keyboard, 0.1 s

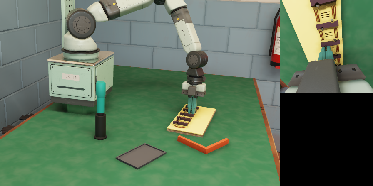R 243 520 1392, -3 100 -9, -94 1 35, 5. Camera 552, 1 31 95, 100 -4 0

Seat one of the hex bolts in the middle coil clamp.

> f1 z2
